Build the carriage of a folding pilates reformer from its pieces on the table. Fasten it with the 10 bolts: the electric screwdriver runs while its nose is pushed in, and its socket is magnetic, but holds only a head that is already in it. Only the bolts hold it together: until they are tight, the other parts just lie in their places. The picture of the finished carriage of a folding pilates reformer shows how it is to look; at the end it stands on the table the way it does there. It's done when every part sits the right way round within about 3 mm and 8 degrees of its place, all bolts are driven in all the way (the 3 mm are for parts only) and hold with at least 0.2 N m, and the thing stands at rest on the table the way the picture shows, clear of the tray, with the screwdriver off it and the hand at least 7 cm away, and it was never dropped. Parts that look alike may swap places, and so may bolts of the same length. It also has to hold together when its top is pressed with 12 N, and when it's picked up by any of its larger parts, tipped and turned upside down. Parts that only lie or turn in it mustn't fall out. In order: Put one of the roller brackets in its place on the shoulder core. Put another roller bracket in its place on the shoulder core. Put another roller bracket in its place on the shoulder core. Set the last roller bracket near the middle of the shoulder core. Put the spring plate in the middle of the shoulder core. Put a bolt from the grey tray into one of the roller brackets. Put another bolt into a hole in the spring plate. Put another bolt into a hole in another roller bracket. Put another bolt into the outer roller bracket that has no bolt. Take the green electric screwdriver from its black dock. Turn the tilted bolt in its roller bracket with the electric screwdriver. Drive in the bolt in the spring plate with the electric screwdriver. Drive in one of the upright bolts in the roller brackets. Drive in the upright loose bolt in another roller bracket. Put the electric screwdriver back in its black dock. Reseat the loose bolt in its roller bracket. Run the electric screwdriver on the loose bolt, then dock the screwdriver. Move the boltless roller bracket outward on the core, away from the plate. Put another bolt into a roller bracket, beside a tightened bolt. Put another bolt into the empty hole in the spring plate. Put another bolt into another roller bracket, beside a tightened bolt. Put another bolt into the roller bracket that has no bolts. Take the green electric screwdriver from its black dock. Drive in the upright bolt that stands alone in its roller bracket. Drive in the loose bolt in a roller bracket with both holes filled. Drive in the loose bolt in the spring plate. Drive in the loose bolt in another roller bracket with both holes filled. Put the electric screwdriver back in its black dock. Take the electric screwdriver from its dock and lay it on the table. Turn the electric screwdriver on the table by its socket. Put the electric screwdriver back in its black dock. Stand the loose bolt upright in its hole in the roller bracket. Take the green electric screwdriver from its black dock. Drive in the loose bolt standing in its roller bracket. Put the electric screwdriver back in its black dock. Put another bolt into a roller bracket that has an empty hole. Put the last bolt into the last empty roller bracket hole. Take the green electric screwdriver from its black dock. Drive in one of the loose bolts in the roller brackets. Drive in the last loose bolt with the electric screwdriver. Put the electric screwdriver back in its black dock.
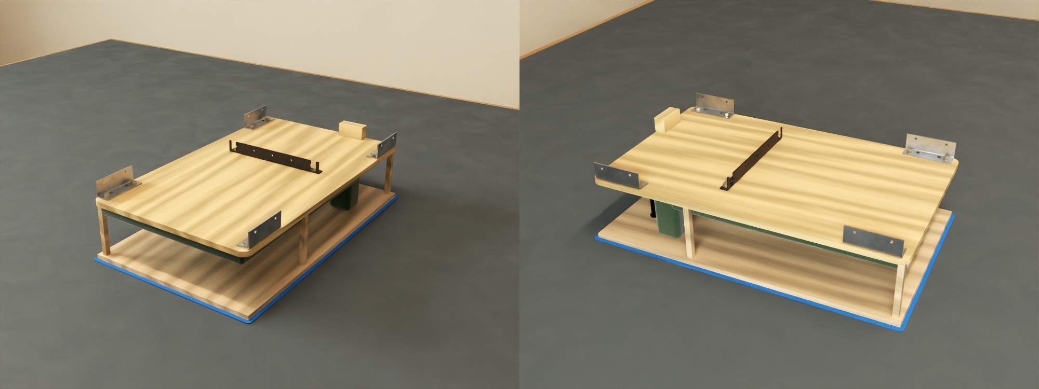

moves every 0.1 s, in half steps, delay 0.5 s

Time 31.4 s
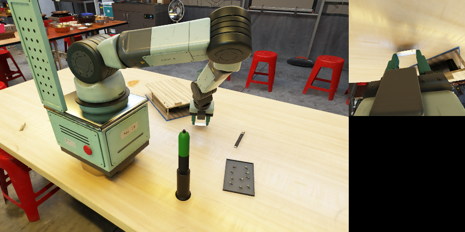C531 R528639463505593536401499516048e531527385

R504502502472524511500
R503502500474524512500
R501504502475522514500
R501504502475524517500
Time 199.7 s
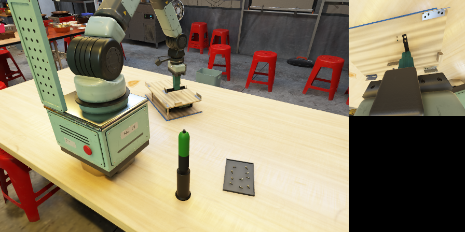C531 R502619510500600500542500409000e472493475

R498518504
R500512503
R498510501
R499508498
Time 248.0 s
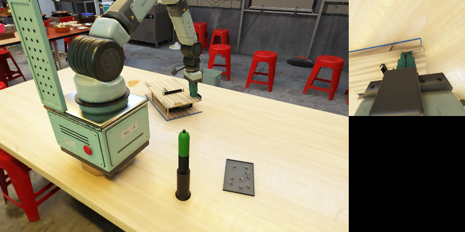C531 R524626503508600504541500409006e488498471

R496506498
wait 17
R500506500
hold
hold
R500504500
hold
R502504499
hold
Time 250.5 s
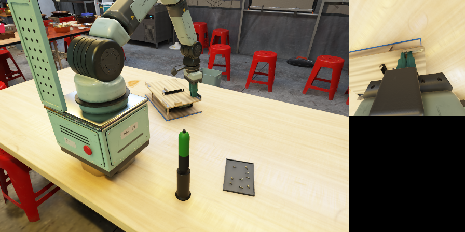C531 R524626503508600504541500409006e488498471

hold
R502506499
hold
R502504499
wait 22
R499504498500500500514
R499504498500500500506
hold
hold
R500500500500500500504
hold
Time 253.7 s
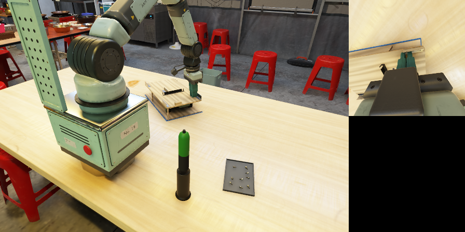C531 R524626503508600504542500409006e488498471

R501496502500500500522
R501488502
R498480501
R497476500
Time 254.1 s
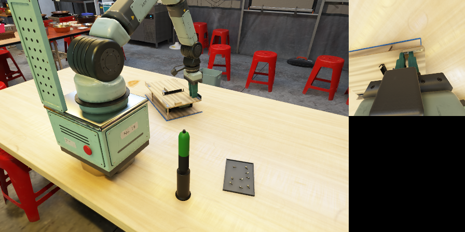C531 R523626503508600504542500409012e488498471

R499478498
R499486498
hold
hold
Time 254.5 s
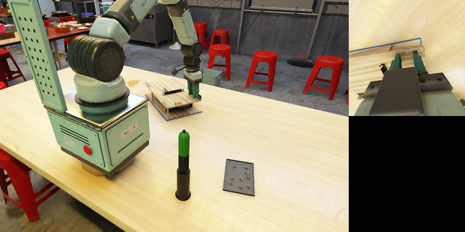C531 R524625503508600504542500409034e488497470

hold
hold
hold
hold
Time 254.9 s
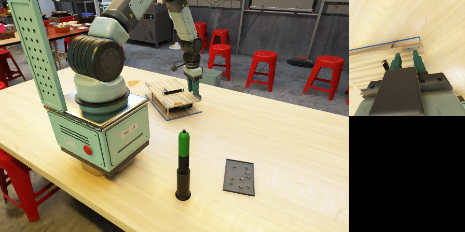C531 R523621503508600504542500409034e486495469

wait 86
R500494497
R500486494500498500493
R501472486496496501500
R502460475491494502500
R506446458486488505500
R510438441481484506500
R510438430477482510500
R507444422475480511500
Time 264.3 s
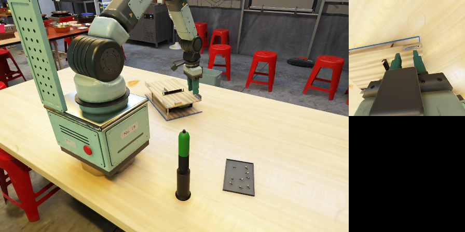C531 R523619502508600503543500409034e486492468

R508452418472478511500e492478478
R510460417472476511500
R510464417472476514500
R513464417472476514500
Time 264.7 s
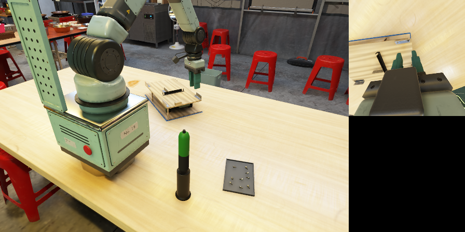C531 R524608493505600493551492414027e484485461

R514468416472476514500
R514472416472476514500
R517476416472476514500
R519480415472476514500
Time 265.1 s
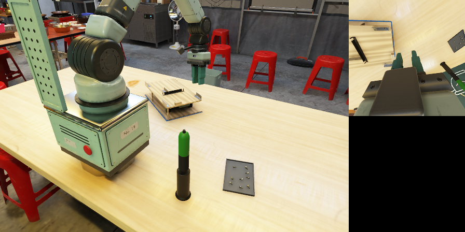C531 R526598476499597475565481426027e483481456

R521486418474476512500
R523488416474476512500
R527492418474476512500
R526496424475476514500
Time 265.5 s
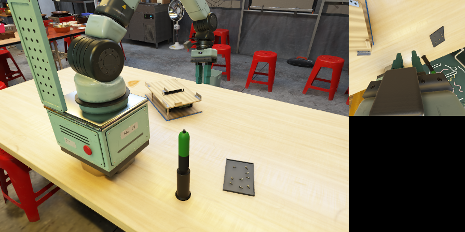C531 R529591458496590456579476443027e484480454

R526502424475476514500
R528508428475474514500
R530518428474474512500
R533524429475474511500
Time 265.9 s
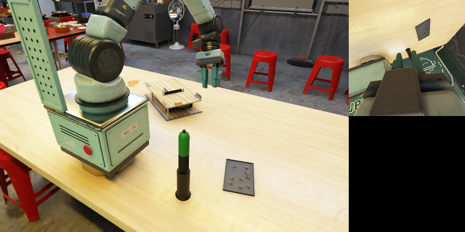C531 R534588441497580440589475462027e487481453

R534530430476474513500
R536536434478474511500
R535548437477472510500
R535558440478472508500
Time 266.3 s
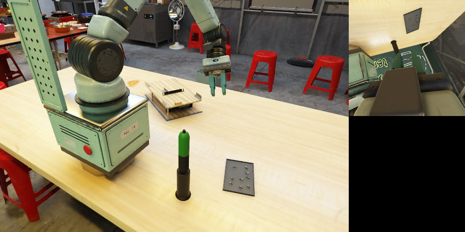C531 R540589425502567426597479484027e492486455

R536568447480474507500
R537576451481476509500
R536588456482476507500
R532592464487478503500
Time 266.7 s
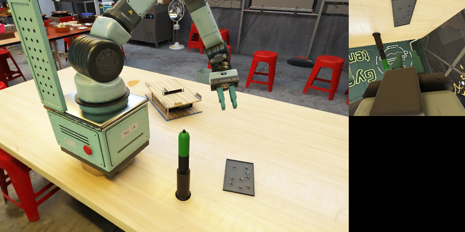C531 R547596411511554417599487505027e499496460

R524590473489482502500
R520586483491486502500
R513568491494492500500
R508554493497494500500
